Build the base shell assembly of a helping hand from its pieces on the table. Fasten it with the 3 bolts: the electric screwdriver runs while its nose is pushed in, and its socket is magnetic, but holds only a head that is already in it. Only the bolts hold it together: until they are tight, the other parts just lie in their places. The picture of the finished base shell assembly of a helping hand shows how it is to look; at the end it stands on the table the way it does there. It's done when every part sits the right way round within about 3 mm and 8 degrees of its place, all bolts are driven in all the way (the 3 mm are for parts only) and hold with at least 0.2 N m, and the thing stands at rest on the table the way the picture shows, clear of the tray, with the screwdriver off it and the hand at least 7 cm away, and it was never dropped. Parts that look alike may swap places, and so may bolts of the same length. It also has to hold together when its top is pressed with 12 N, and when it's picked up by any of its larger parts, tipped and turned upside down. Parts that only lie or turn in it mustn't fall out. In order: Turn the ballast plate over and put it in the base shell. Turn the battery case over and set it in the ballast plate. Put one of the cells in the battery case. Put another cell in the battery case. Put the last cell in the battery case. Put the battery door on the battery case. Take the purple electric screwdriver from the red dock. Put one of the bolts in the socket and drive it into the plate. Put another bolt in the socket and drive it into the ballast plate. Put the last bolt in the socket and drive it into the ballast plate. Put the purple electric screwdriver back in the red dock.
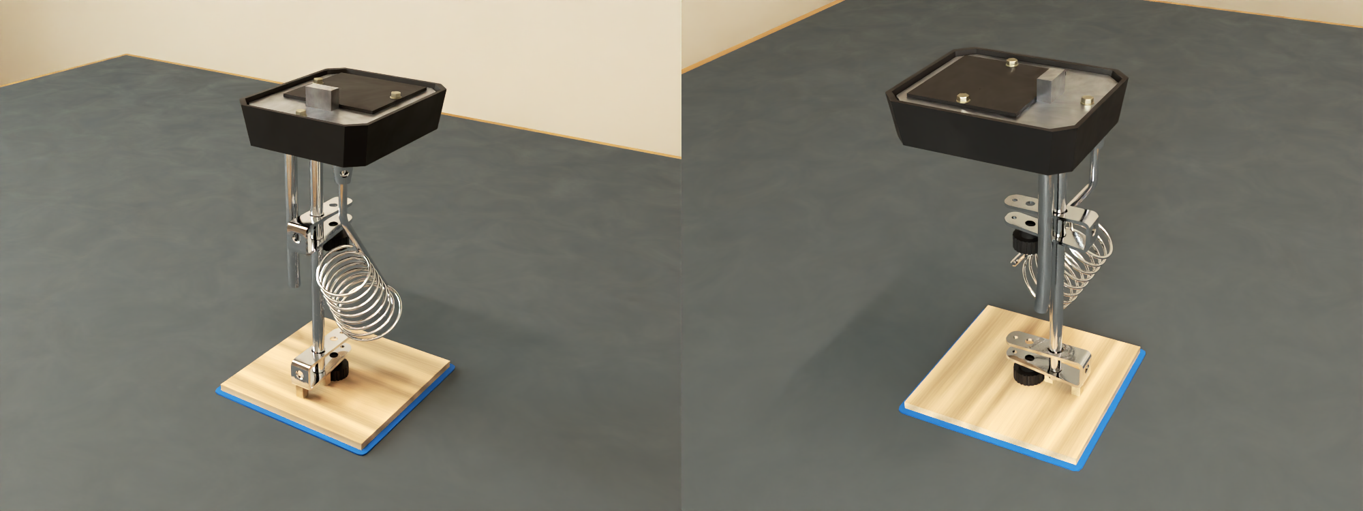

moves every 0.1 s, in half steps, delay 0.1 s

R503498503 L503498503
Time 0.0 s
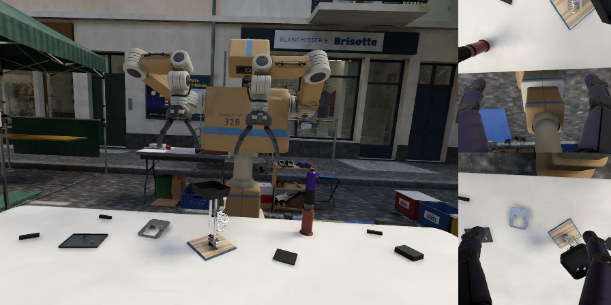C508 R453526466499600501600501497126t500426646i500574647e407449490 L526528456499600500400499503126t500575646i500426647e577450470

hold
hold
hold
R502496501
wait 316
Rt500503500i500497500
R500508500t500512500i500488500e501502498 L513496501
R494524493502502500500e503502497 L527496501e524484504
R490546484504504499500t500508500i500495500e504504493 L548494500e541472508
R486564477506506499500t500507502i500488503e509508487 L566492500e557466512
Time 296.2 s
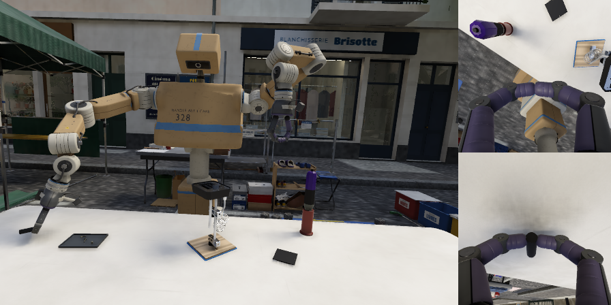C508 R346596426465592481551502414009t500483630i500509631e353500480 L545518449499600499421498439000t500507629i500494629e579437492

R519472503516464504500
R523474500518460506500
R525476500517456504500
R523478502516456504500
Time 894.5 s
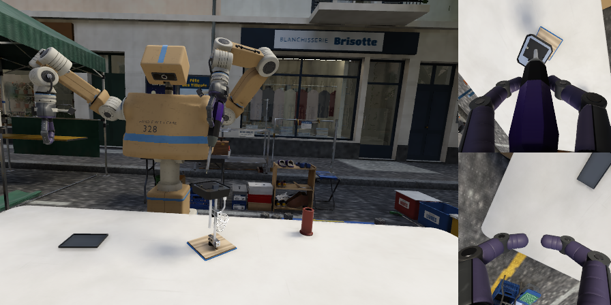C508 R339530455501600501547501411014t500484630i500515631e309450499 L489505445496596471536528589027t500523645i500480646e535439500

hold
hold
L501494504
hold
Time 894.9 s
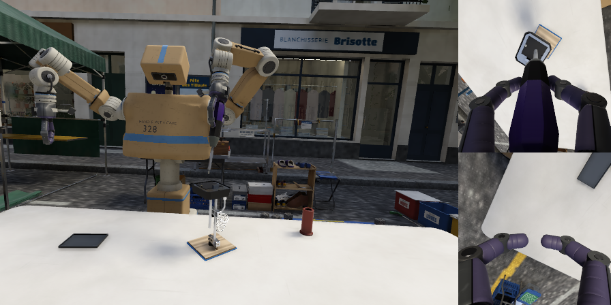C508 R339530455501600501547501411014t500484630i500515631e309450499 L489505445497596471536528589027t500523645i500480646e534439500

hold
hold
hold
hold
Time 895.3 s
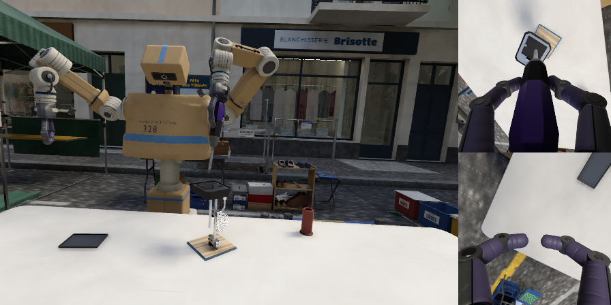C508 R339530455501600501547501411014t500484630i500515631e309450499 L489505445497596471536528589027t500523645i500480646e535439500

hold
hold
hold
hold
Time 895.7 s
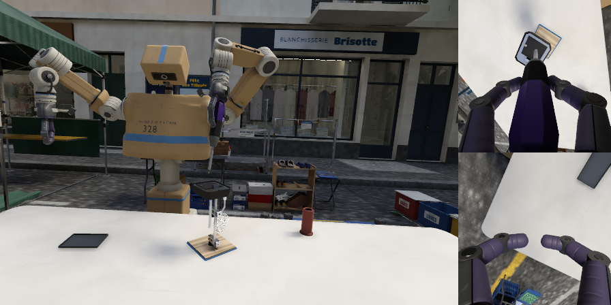C508 R339530455501600501547501411014t500484630i500515631e309450499 L489505445497596471536528589027t500523645i500480646e535439500

hold
hold
hold
hold
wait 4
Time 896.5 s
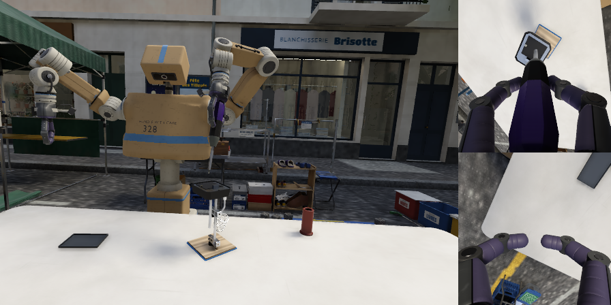C508 R339530455501600501547501411014t500484630i500515631e309450499 L489505445497596471536528589027t500523645i500480646e535439500

hold
hold
hold
hold
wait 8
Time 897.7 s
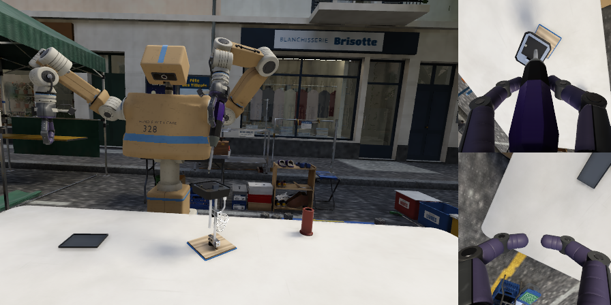C508 R339530455501600501547501411014t500484630i500515631e309450499 L489505445497596471536528589027t500523645i500480646e535439500

hold
hold
hold
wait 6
L507498502
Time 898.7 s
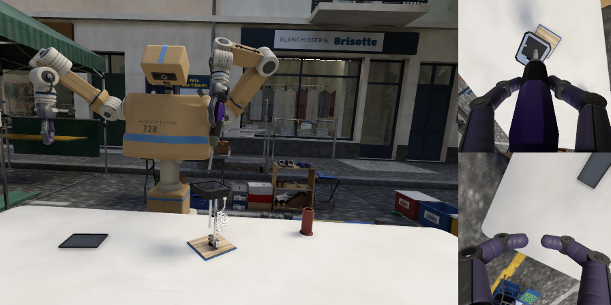C508 R339530455501600501547501411014t500484630i500515631e309450499 L489505445497596471536528589027t500523645i500480646e535439500

L515502500
L521508501
L525514500
L521516501500498498500
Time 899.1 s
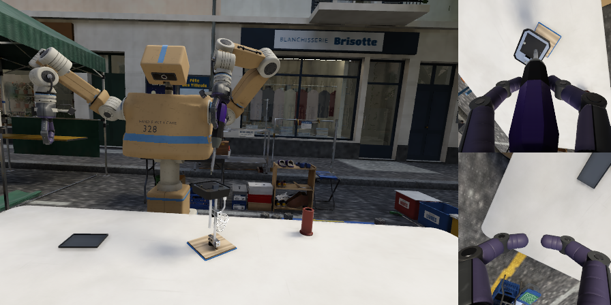C508 R339530455501600501547501411014t500484630i500515631e309450499 L492506445497596471536528589027t500523645i500480646e537441500

L515516502
L509512502
L505508503
L501502504
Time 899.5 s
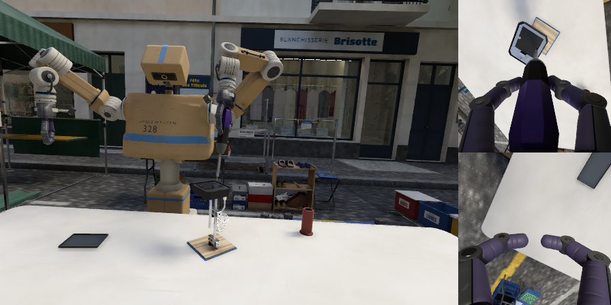C508 R339530455501600501547501411014t500484630i500515631e309450499 L496511444498596471535528589027t500523645i500480646e539443500

hold
hold
hold
hold
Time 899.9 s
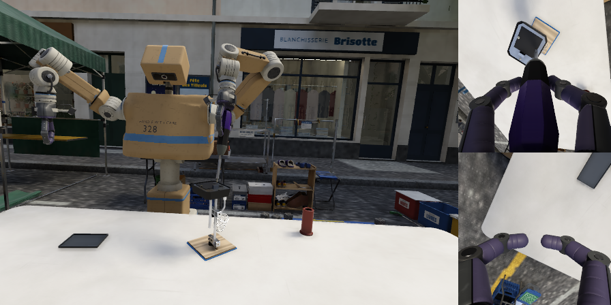C508 R339530455501600501547501411014t500484630i500515631e309450499 L496512444498596471535528589027t500523645i500480646e540444499

hold
hold
hold
hold
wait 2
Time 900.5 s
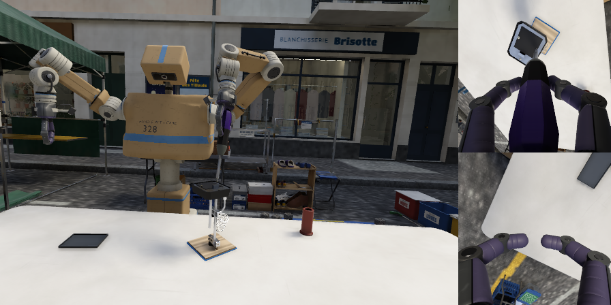C508 R339530455501600501547501411014t500484630i500515631e309450499 L496512444498596471535528589027t500523645i500480646e540444499

hold
hold
hold
hold
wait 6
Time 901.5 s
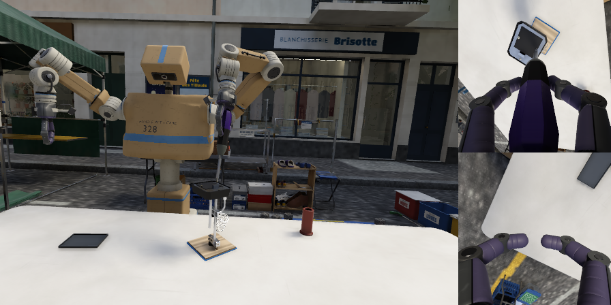C508 R339530455501600501547501411014t500484630i500515631e309450499 L496512444498596471535528589027t500523645i500480646e540444499

hold
hold
hold
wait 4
L500496502
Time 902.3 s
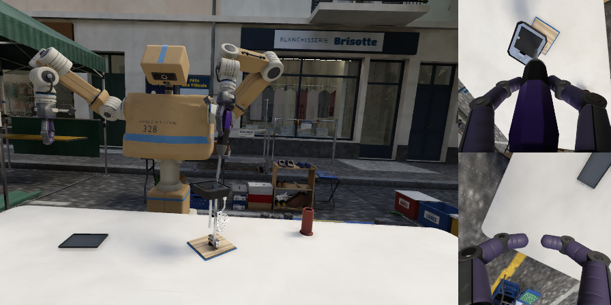C508 R339530455501600501547501411014t500484630i500515631e309450499 L496512444498596471535528589027t500523645i500480646e540444499

L500498502
L499500502
L499500502
hold
L501498504
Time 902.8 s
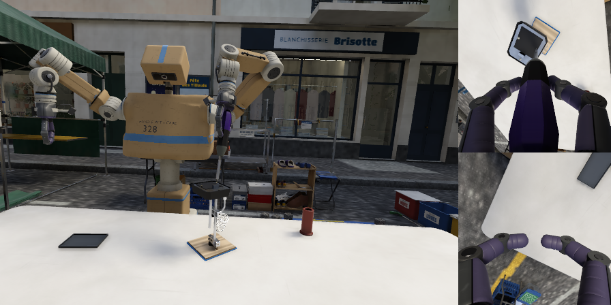C508 R339530455501600501547501411014t500484630i500515631e309450499 L496513444498596471535528589027t500523645i500480646e540444499

L501500504
L499500504
L499498502
L500498502
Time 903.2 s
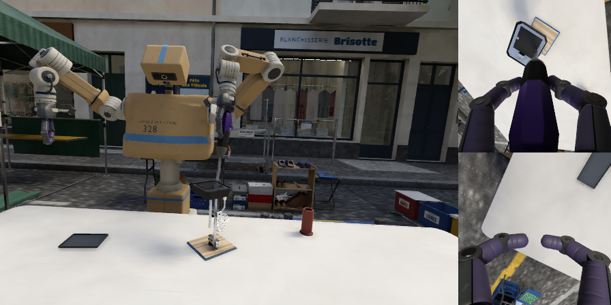C508 R339530455501600501547501411014t500484630i500515631e309450499 L496513444498596471535528589027t500523645i500480646e540445499

L500498502
L501498504
L501494504
L500494502
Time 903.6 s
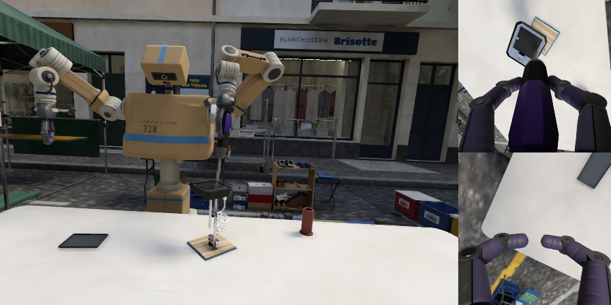C508 R339530455501600501547501411014t500484630i500515631e309450499 L496514444498596471535528589027t500523645i500480646e540445499

hold
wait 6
L499496504
hold
L497494503504500499500
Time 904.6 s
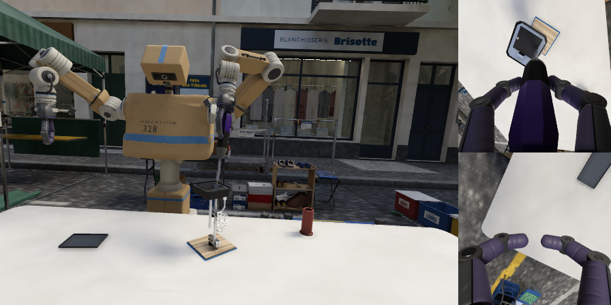C508 R339530455501600501547501411014t500484630i500515631e309450499 L496514444498596471535528589027t500523645i500480646e540445499

L495492497508500498500
L493492489510500498500
L492492485511500495500
L492492484513500495500
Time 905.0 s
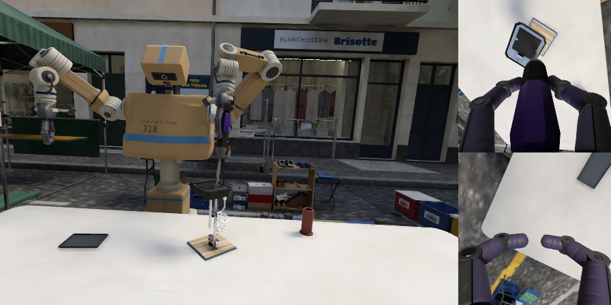C508 R339530455501600501547501411014t500484630i500515631e309450499 L495513443499597475536523590027t500523645i500480646e537444496

L491492482515500494500e444480475
L490492478516500492500
L490492476516500492500e426484469
L490494478517500494500
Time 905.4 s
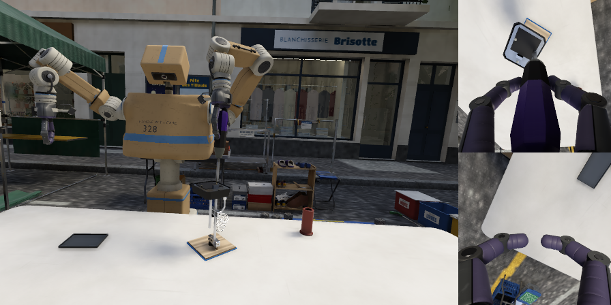C508 R339530455500600501547501411014t500484630i500515631e309450499 L493513438504599487537511592027t500523645i500480646e525440490

L491494482513500495500
L496494491e460498488
hold
Lt500474489
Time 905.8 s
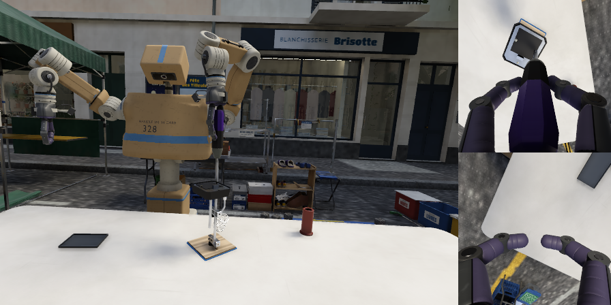C508 R339530455501600501547501411014t500484630i500515631e309450499 L491512434507600497537500593027t500523645i500479646e513439486

hold
hold
hold
hold
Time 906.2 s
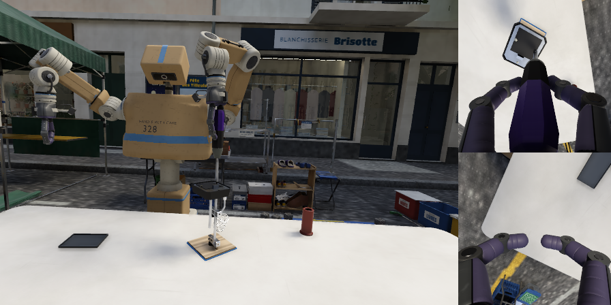C508 R339530455501600501547501411014t500484630i500515631e309450499 L491512434507600496537501593027t500523645i500479646e513439486

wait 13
Li500536481
hold
hold
hold
hold
hold
hold
hold
L501498504
hold
L502498501
L502498501
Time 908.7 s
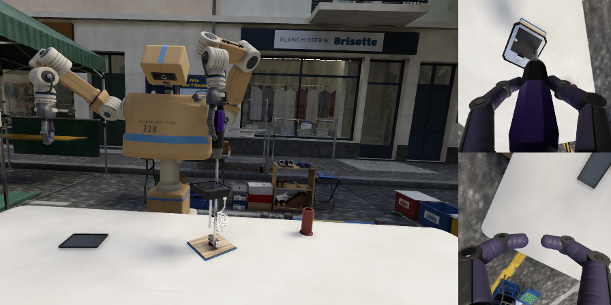C508 R339530455501600501547501411014t500484630i500515631e309450499 L491513434507600496537501593027t500523645i500480646e513439486

L501500504
hold
L501498504
L500498502
L500500502
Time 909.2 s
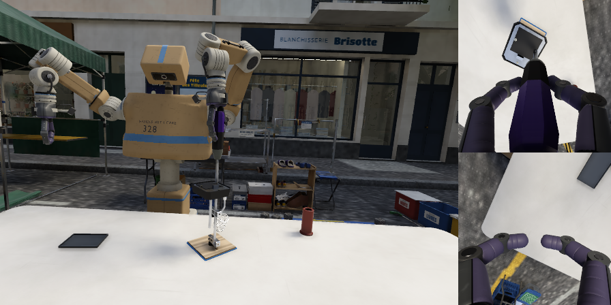C508 R339530455501600501547501411014t500484630i500515631e309450499 L492513434507600496537501593027t500523645i500479646e514439486

L501496504
hold
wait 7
L500500502
L500504502
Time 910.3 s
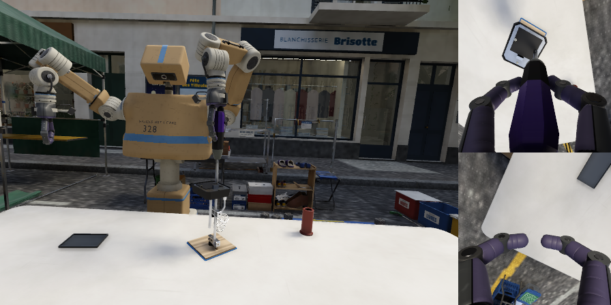C508 R339530455501600501547501411014t500484630i500515631e309450499 L492513434507600496537501593027t500523645i500479646e514439486

L503506503
hold
hold
L502504501
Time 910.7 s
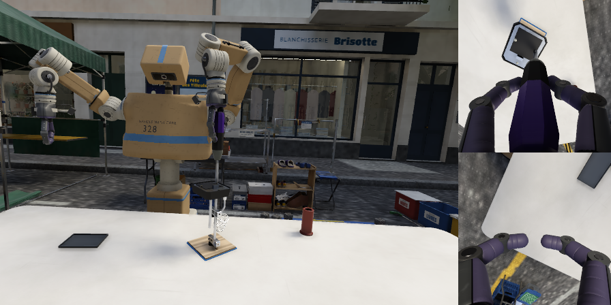C508 R339530455501600501547501411014t500484630i500515631e309450499 L492514434507600496537501593027t500523645i500479646e514439485

hold
hold
L502504501
hold
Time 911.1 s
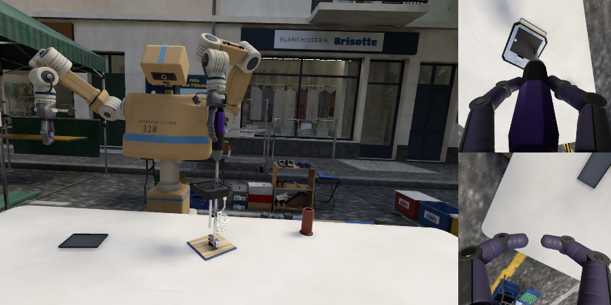C508 R339530455501600501547501411014t500484630i500515631e309450499 L492514434507600496537501593027t500523645i500479646e514440485

hold
L503504503
hold
hold
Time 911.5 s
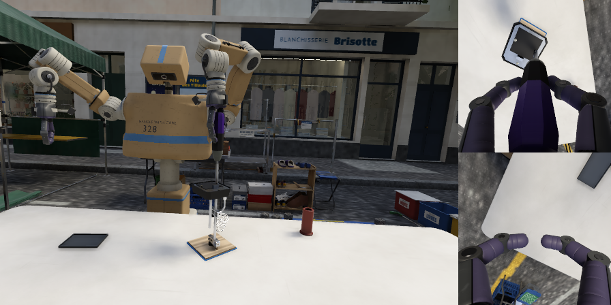C508 R339530455501600501547501411014t500484630i500515631e309450499 L492515434507600496537501593027t500523645i500479646e514440485

L502504501
hold
hold
L503504503
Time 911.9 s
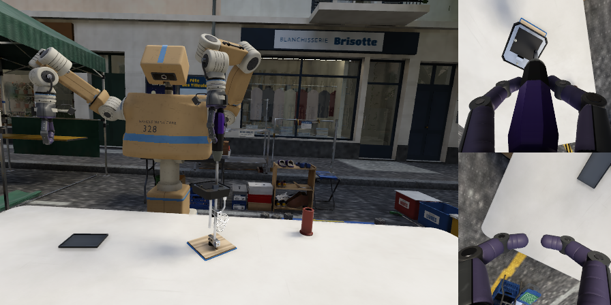C508 R339530455501600501547501411014t500484630i500515631e309450499 L492515434507600496537501593027t500523645i500479646e514440485

hold
hold
L502504501
hold
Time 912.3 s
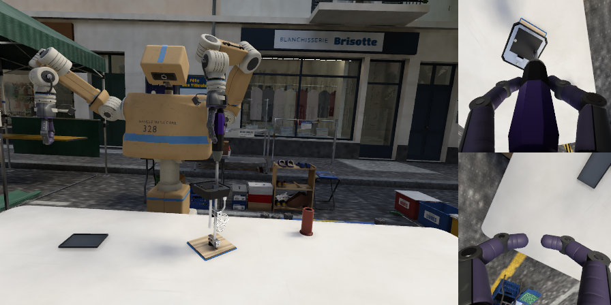C508 R339530455501600501547501411014t500484630i500515631e309450499 L492515434507600496537501593027t500523645i500479646e514440485

hold
hold
L505504503
hold
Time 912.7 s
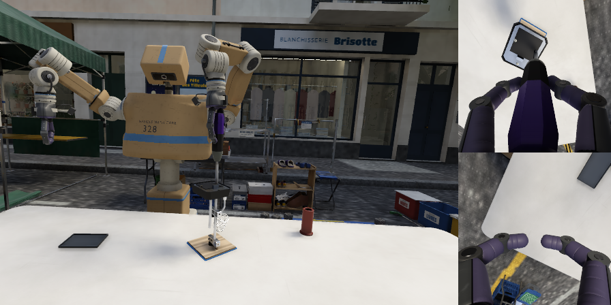C508 R339530455501600501547501411014t500484630i500515631e309450499 L492515434507600496537501593027t500523645i500479646e514440485

L502504501
L502504501
hold
L503504503
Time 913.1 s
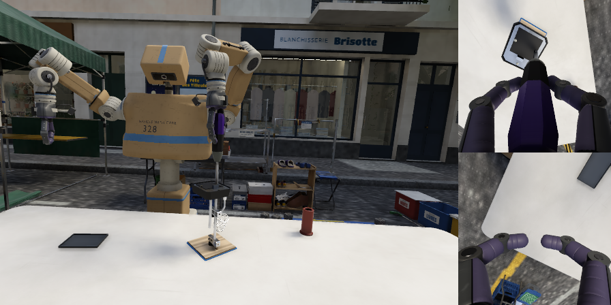C508 R339530455501600501547501411014t500484630i500515631e309450499 L492515434507600496537501593027t500523645i500479646e514440485

hold
hold
L502504501
hold
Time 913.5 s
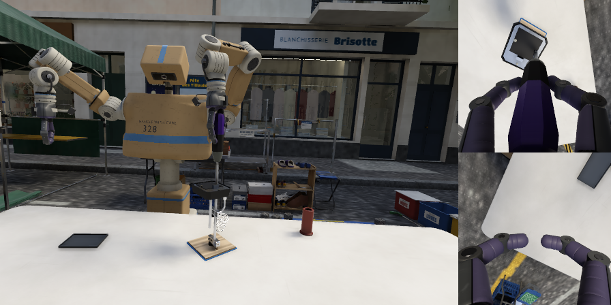C508 R339530455501600501547501411014t500484630i500515631e309450499 L492515434507600496537501593027t500523645i500479646e515440485

L503504503
hold
hold
L502504501
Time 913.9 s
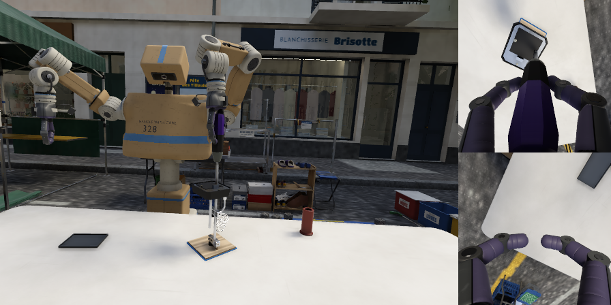C508 R339530455501600501547501411014t500484630i500515631e309450499 L492516434507600496537501593027t500523645i500479646e515440485

hold
L503504503t500475489
L503504503500502500500
hold
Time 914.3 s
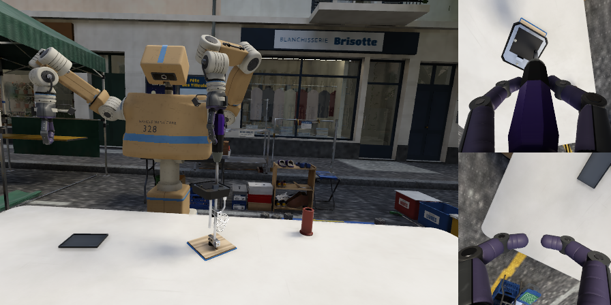C508 R339530455501600501547501411014t500484630i500515631e309450499 L492516434507600496537501593027t500523645i500479646e515440485

hold
hold
Le517536471
hold
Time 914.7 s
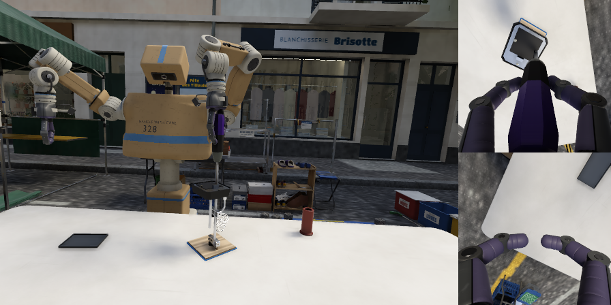C508 R339530455501600501547501411014t500484630i500515631e309450499 L492516434508600496537501593027t500523645i500479646e515440485

hold
hold
hold
hold
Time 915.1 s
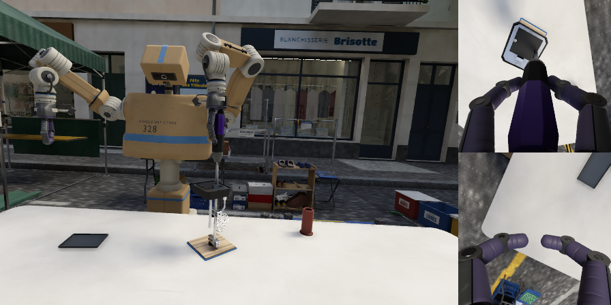C508 R339530455501600501547501411014t500484630i500515631e309450499 L492516434507600496537501593027t500523645i500479646e517444481

hold
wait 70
L502500501e494498500
L502496501
L503492503e491490504
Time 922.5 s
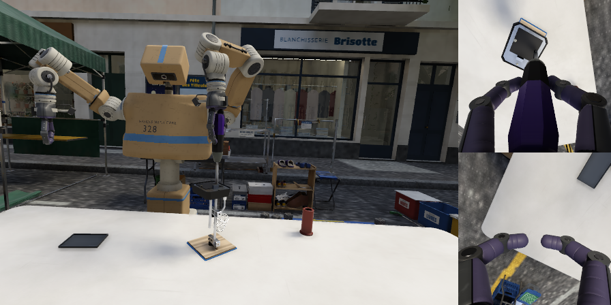C508 R339530455501600501547501411014t500484630i500515631e309450499 L492515434507600496537501593027t500523645i500479646e517444482

L503486505i500537480e486484512
L503476505e481480515
L509472510500502500500
L515478519500504500500e503482520
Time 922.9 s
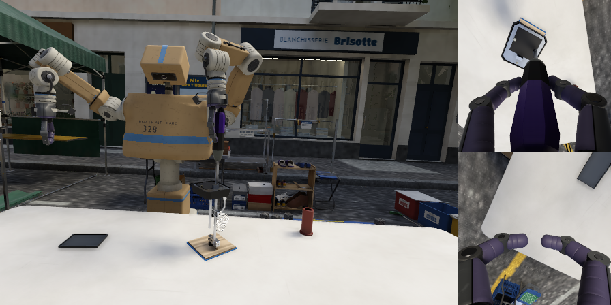C508 R339530455501600501547501411014t500484630i500515631e309451499 L492513434507600497537500593027t500523645i500479646e515441484

L526500530500506500500e525486525
L537518540500508500500
L545536546500510500500
L548546552500512500500
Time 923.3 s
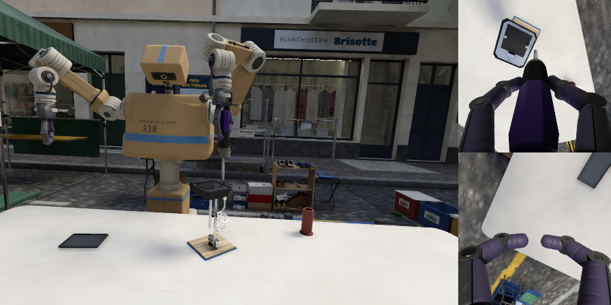C508 R339530455501600501547501411014t500484630i500515631e309450499 L497513439508600496542500591027t500523645i500479646e521438490

L543546549500512500500
L539542546500510500500
L529530534502508500500
L523520525
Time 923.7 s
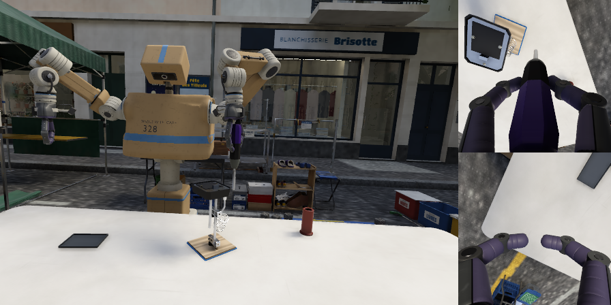C508 R339530455501600501547501411014t500484630i500515631e309450499 L507524449507600495549501587027t500523645i500479646e536444495

L512508515
hold
hold
hold
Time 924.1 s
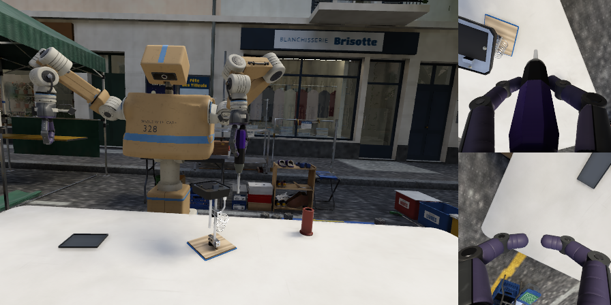C508 R339530455501600501547501411014t500484630i500515631e309450499 L510528452507600496551500586027t500523645i500479646e540446497

hold
hold
hold
B500506500
B500516500
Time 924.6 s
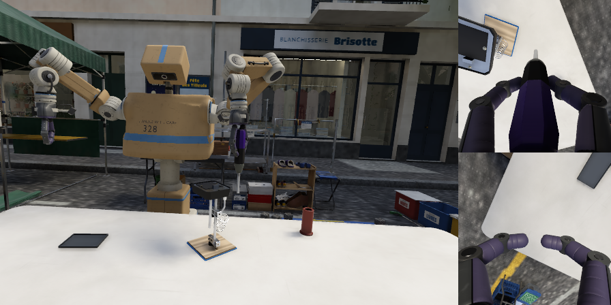C508 R339530455501600501547501412014t500484630i500515631e309450499 L510528452507600496551500586027t500523645i500479646e540446496

B500527500
B499539500
B499549500
B500556500
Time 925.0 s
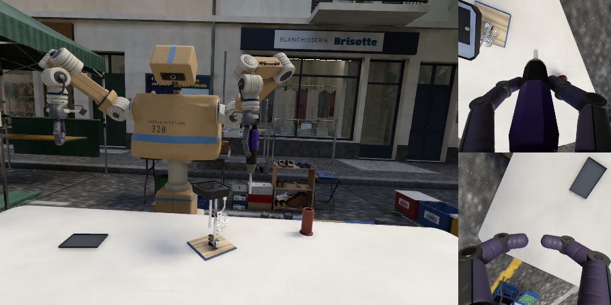C508 R356530455501600501547501412014t500484630i500515631e326450499 L527528452507600496551500586027t500523645i500479646e557446496

B500560500
L496494501500502500500 B499564500
B499565501
B499562501
